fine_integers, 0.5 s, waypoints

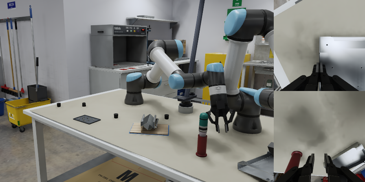R 395 402 103, 22 28 -93, -50 85 14, 27. L 508 686 49, 5 13 -99, -33 -93 -14, 1. Camera 1437 778 503, -74 -63 -22, -65 76 0
39467,40203,10311,-7060,27399,3224,2663,50794,68561,4906,-29566,5149,-395,60

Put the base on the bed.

39463,40216,10313,-7062,27398,3223,2662,43996,62493,5855,-29707,-3779,252,0
